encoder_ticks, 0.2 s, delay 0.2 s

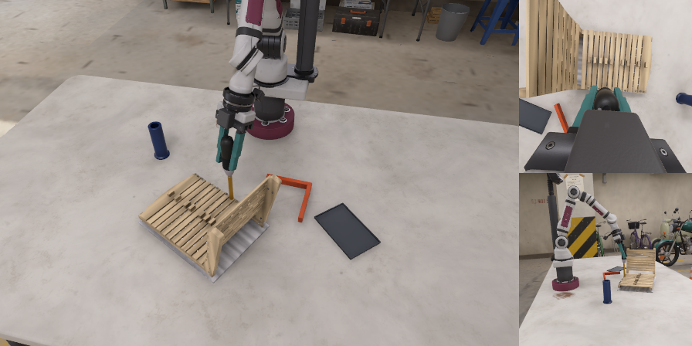R joints -2 13 120 -28 37 35, 391 -26 177, 28 -16 -95, -46 -89 1, 31. Camera 993 191 765, -69 -16 -70, -22 98 -1
2024,2194,3416,1734,2464,2442,31

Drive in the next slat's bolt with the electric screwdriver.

2026,2200,3420,1738,2453,2445,0
